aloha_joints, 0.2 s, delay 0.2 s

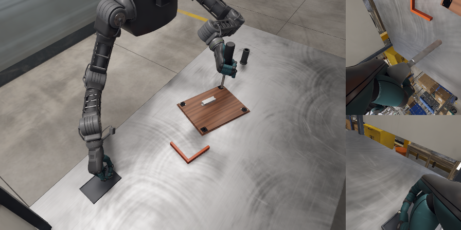R joints -7 26 39 95 25 -63 33, 439 -651 47, 32 19 -93, 52 -86 0, 0, tips 18 38 106, 20 51 108, 7 45 62, -10 43 56. L joints 60 14 -66 107 6 -75 -39, 602 -52 322, 92 32 -21, -24 92 32, 0, tips 37 -65 102, 19 -35 72, 6 -34 71, -9 -30 68. Torso joints 331. Base. Camera 936 -801 962, -45 47 -76, 72 69 0
[1.055, 0.253, -1.158, 1.862, 0.105, -1.306, -0.676, 0.00, 0.037, -0.065, 0.102, 0.019, -0.035, 0.072, 0.006, -0.034, 0.071, -0.009, -0.030, 0.068, -0.127, 0.452, 0.681, 1.664, 0.445, -1.095, 0.581, 0.00, 0.018, 0.038, 0.106, 0.020, 0.051, 0.108, 0.007, 0.045, 0.062, -0.010, 0.043, 0.056, 0.331, 0.000, 0.000, 0.000]

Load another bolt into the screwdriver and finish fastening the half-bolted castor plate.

[1.056, 0.251, -1.154, 1.860, 0.114, -1.308, -0.678, 0.00, 0.034, -0.071, 0.098, 0.021, -0.044, 0.056, 0.006, -0.044, 0.054, -0.010, -0.042, 0.048, -0.178, 0.285, 0.684, 1.876, 0.552, -1.053, 0.606, 0.00, 0.018, 0.043, 0.103, 0.020, 0.047, 0.105, 0.007, 0.045, 0.062, -0.010, 0.042, 0.056, 0.331, 0.000, 0.000, 0.000]
